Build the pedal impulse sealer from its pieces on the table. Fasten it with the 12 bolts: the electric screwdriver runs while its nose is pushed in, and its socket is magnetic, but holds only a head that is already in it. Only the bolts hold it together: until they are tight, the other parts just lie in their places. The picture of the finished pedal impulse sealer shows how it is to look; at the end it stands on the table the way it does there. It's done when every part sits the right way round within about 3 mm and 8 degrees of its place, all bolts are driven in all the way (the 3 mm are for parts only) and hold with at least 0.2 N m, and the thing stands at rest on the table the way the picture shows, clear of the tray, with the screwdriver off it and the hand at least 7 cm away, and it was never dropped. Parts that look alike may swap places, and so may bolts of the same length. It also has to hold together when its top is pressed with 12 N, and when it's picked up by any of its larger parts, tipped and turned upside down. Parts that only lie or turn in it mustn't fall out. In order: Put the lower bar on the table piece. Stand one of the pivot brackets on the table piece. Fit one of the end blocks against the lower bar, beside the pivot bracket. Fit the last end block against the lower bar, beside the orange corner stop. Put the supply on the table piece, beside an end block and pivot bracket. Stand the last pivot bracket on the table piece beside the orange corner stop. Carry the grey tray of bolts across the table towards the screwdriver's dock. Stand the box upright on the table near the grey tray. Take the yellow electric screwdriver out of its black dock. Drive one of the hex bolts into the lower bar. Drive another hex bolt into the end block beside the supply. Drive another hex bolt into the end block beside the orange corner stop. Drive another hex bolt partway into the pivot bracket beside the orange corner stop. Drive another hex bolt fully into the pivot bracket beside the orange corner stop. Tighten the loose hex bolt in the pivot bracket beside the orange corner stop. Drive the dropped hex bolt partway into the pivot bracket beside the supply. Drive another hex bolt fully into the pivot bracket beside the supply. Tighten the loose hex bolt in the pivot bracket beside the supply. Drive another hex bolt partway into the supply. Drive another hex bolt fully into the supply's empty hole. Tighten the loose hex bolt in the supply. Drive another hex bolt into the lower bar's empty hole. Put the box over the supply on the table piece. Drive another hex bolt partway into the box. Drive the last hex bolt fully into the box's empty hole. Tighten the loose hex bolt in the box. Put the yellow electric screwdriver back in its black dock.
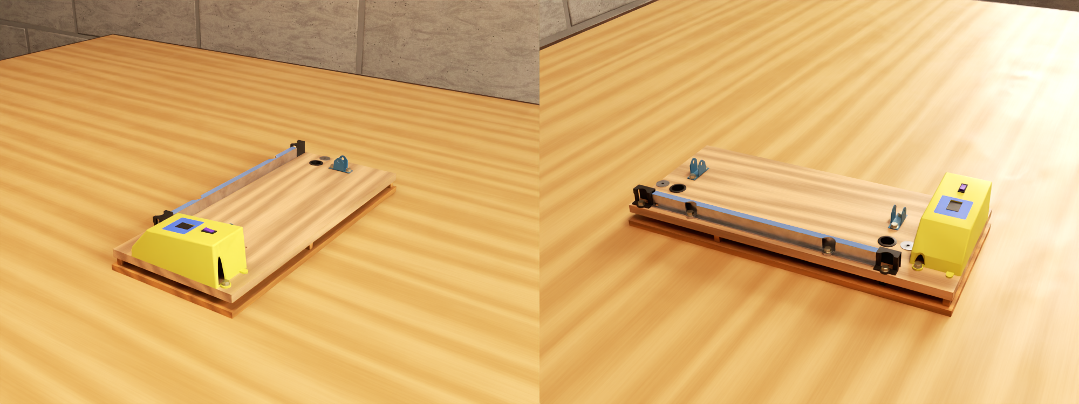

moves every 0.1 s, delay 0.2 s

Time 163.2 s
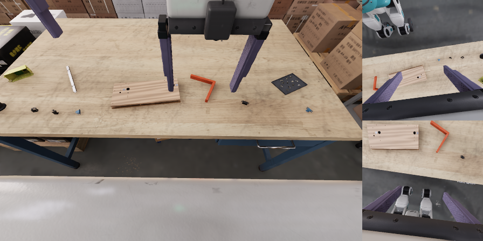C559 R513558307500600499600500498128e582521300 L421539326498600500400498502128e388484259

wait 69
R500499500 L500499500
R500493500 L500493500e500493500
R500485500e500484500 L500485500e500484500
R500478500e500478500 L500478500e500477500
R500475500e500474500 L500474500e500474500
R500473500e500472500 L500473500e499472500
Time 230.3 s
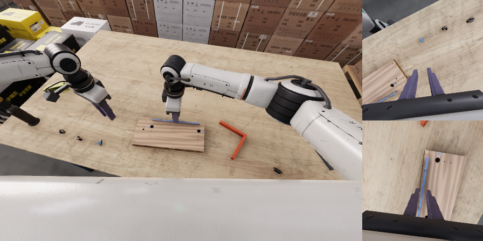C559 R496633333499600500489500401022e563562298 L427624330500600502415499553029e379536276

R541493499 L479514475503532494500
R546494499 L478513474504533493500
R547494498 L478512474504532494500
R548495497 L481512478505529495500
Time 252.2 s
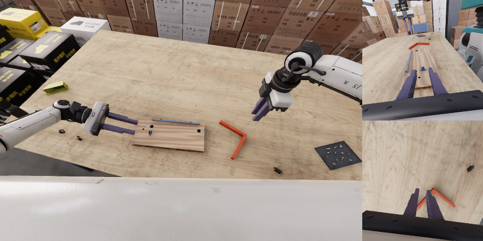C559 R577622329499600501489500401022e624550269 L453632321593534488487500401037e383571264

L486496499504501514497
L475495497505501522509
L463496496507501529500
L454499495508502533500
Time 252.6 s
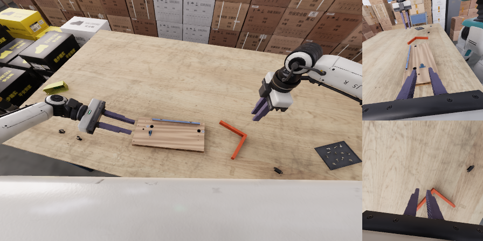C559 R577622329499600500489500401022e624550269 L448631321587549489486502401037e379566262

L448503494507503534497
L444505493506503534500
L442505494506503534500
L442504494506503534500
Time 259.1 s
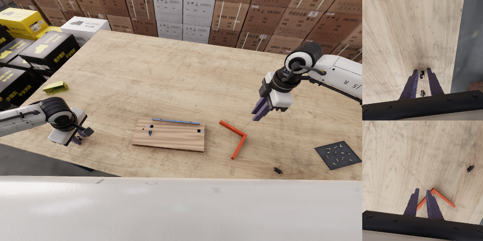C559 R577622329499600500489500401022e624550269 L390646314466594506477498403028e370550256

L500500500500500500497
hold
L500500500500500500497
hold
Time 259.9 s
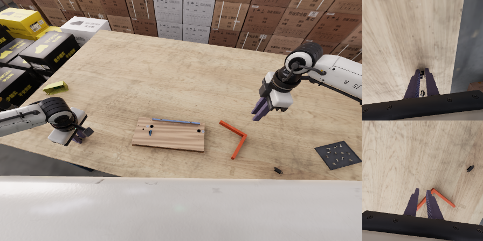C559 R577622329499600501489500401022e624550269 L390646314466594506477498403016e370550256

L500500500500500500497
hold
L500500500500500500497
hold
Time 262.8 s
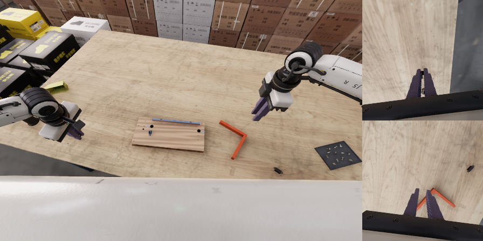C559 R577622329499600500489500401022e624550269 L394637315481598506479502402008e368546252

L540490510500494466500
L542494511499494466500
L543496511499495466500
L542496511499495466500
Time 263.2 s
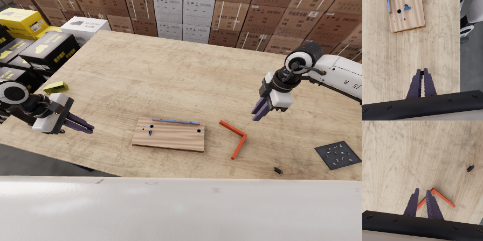C559 R577622329499600501489500401022e624550269 L409631319528596507491510401008e366542246

L540498510497495466500
L537502509496496466500
L533507508497496468500
L526514507497497471500
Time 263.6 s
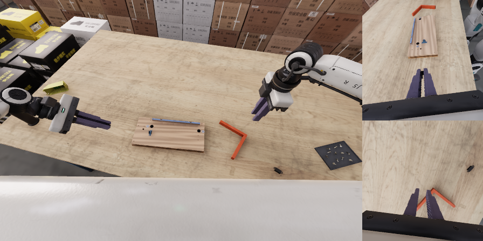C559 R577622329499600501489500401022e624550269 L427631323571570507503507400008e368549250

L519519505498498477500
L511520503499499486500e526537511
L505518501499499494500
L502513499e512515502
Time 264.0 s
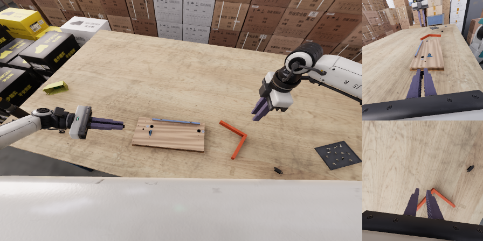C559 R577622329499600501489500401022e624550269 L437638326593537508508501400008e378567257

L500507500500500500500
L499504500
hold
hold
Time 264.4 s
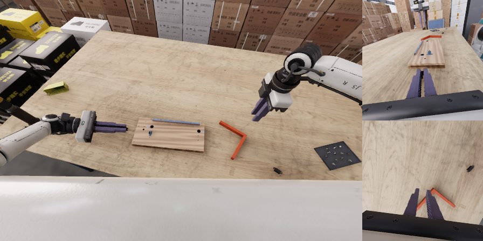C559 R578622329499600501489500401022e624550269 L438643326594534508509500400008e384576259

L500500500
hold
L500501500
hold
L500502500e502505499
L500503500
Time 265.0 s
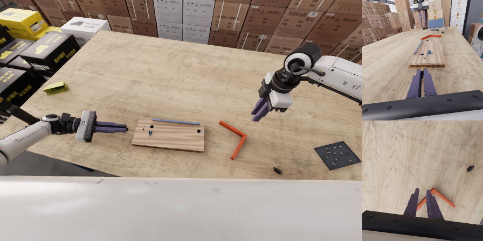C559 R577622329499600500489500401022e624550269 L438644326594534508509500400008e384576259

L500503500
L500502501e504505499
hold
hold
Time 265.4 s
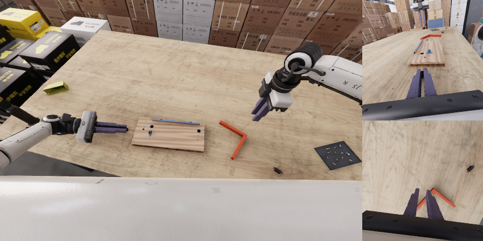C559 R577622329499600501489500401022e624550269 L438644326594534508508500400008e385577259

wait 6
L500501499500500500523
hold
hold
hold
L500500500
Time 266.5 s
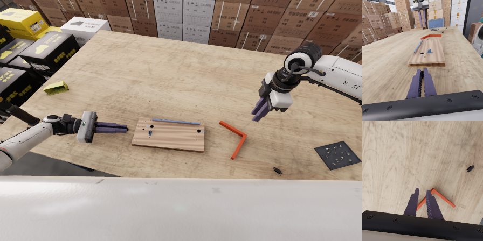C559 R577622329499600500489500401022e624550269 L438645326594534508509500400008e386579259

hold
L500498501
L500495500
L500491500500500501500
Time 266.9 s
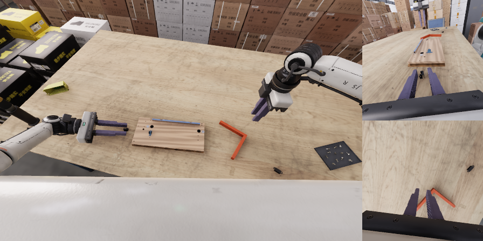C559 R577622329499600500489500401022e624550269 L438645326594534508509500400031e386579259

L500488500499500505500
L500489500498500512497
L500495500497500521500
L499501499497500528500
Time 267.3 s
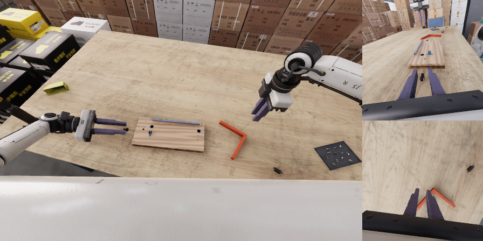C559 R577622329499600500489500401022e624550269 L438641326593537508509500400031e383575256

L499504499497501533497
L499504499496501535500
L498503500496500535500
L496503500496499535500
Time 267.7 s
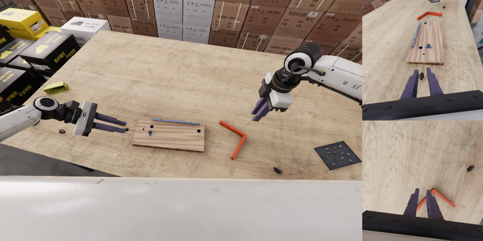C559 R577622329499600500489500401022e624550269 L438641325570571505508499400025e374562255

L495502500496499534500
L494501501497499531500
L495500501498500523503
L496500500498500515500
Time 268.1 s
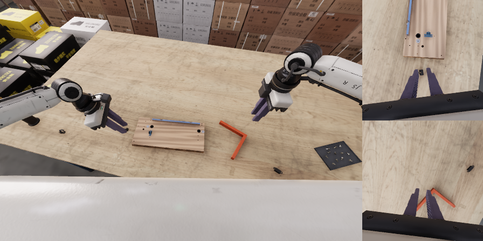C559 R577622329499600500489500401022e624550269 L437641325525597500509498400025e378558266

hold
hold
L500500500500500500497
hold
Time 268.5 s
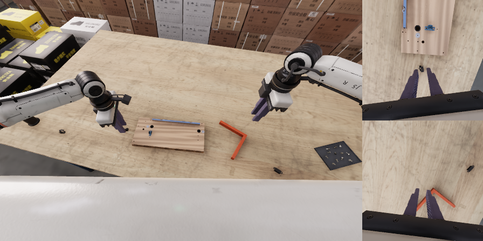C559 R577622329499600500489500401022e623550269 L436641326500600498510498401028e384559274

hold
hold
hold
hold
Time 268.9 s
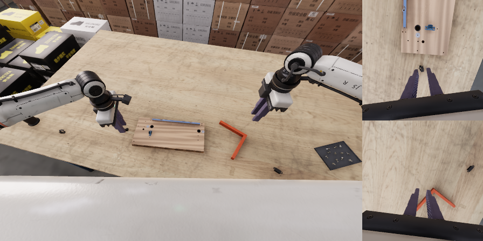C559 R577622329499600500489500401022e624550269 L436641326500600498510498401025e384559274

hold
hold
L500500500500500500503
hold
hold
L500500500500500500497
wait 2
L500500500500500500507
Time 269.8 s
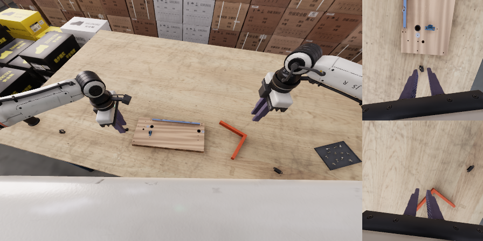C559 R577622329499600500489500401022e624550269 L436641326500600498510498401028e384559274

hold
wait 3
L500500500500500500503
L500500500500500500503
L500500500500500500497
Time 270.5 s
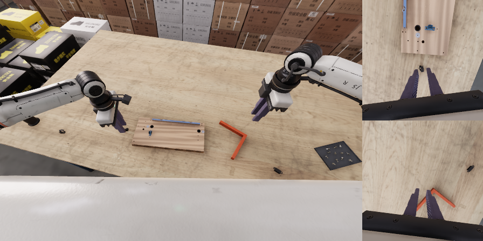C559 R577622329499600501489500401022e624550269 L436641326500600498510498401025e384559274

hold
hold
hold
hold
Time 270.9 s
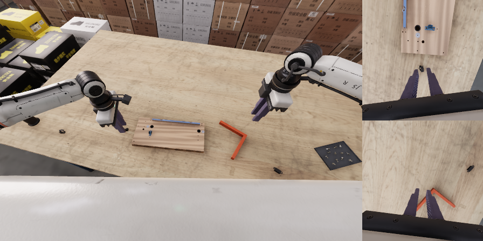C559 R577622329499600501489500401022e624550269 L436641326500600498510498401025e384559274

hold
hold
L500500500500500500503
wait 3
L500500500500500500503
L500500500500500500503
L500500500500500500497
hold
hold
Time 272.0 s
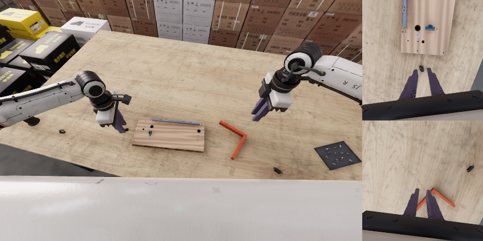C559 R577622329499600500489500401022e624550269 L436641326500600498510498401028e384559274

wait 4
L500500500500500500503
hold
hold
hold
L500500500500500500503
L500500500500500500497
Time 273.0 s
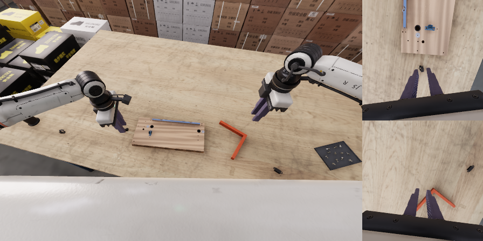C559 R577622329499600501489500401022e624550269 L436641326500600498510498401029e384559274

L500501500
L500504500500499500500
L500507500500498500500
L500509500500497500500
L500509501
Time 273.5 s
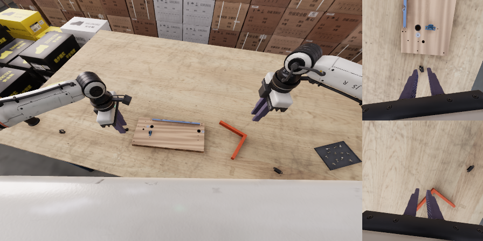C559 R577622329499600501489500401022e624550269 L436642326500600498511498401025e384559274

L500506501500499500500
L500503500
hold
L500501500500500500503
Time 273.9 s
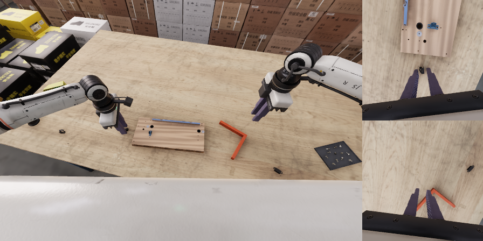C559 R577622329499600500489500401022e624550269 L436645326501600498514498401026e385561274

L500500500500500500497
hold
hold
L500500500500500500497
L500500500500500500497
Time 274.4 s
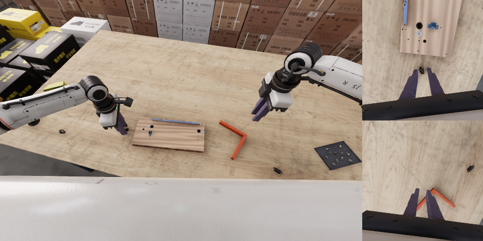C559 R577622329499600500489500401022e624550269 L436646326501600498514498401029e385561274

hold
hold
hold
L500500500500500500497
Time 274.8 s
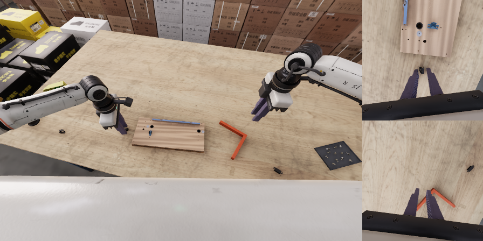C559 R577622329499600500489500401022e624550269 L436646326501600498514498401026e385561274

hold
L500500500500500500497
hold
L500500500500500500497
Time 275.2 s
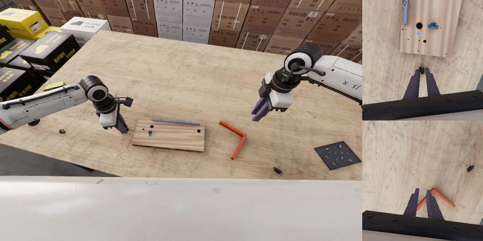C559 R577622329499600500489500401022e624550269 L436646326501600498514498401017e385561274

hold
L500500500500500500497
hold
hold
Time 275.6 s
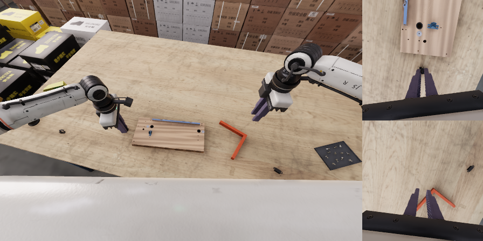C559 R577622329499600500489500401022e624550269 L436646326501600498514498401011e385561274

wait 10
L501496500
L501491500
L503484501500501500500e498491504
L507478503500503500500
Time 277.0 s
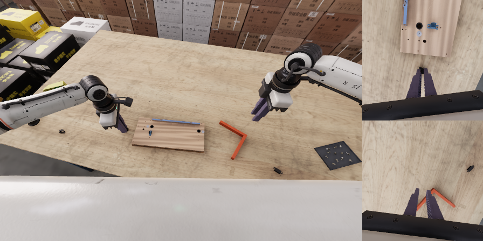C559 R577622329499600500489500401022e624550269 L436645326501600498514498401009e385561274

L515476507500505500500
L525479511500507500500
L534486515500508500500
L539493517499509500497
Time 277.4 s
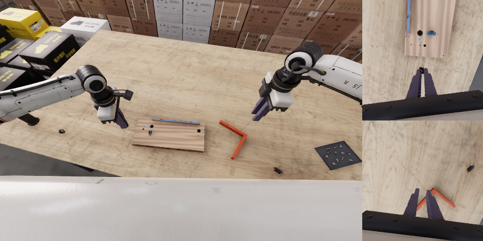C559 R577622329499600501489500401022e624550269 L440636327501600498510498400009e385557277

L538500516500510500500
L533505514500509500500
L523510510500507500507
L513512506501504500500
